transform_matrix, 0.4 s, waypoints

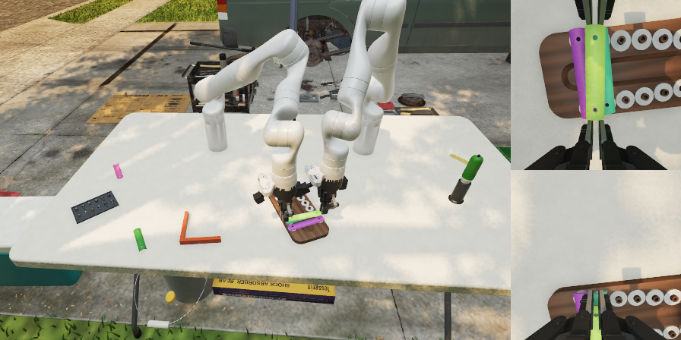R 530 -17 61, -1 3 -100, -96 -29 0, 6. L 488 114 61, 1 -4 -100, -95 -30 0, 7. Camera 1208 -29 790, -78 -9 -62, -9 100 -3
right matrix: 0.294 -0.956 -0.008 0.530 -0.955 -0.295 0.034 -0.017 -0.035 -0.002 -0.999 0.061; gripper: 0.006
left matrix: 0.301 -0.954 0.008 0.488 -0.953 -0.301 -0.036 0.114 0.037 0.003 -0.999 0.061; gripper: 0.007

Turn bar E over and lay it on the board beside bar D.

right matrix: 0.403 -0.915 -0.020 0.502 -0.915 -0.403 0.035 -0.027 -0.040 0.004 -0.999 0.056; gripper: 0.008
left matrix: 0.407 -0.914 0.016 0.447 -0.913 -0.407 -0.040 0.093 0.043 0.001 -0.999 0.056; gripper: 0.009
